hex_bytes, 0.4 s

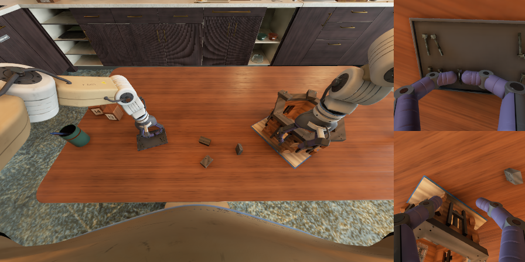R 339 410 234, 0 100 0, -92 0 38, 48, tips 0 -33 146, 0 32 147. L -220 580 375, 10 99 4, -92 11 -37, 6, tips 0 11 129, 0 -11 130. Base. Head 0 55. Camera 582, 0 82 57, 100 0 0

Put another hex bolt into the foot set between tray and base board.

8008008008008008009DB800800800800800800800800800800800800FFF8007C980580083B7FD800800800800800
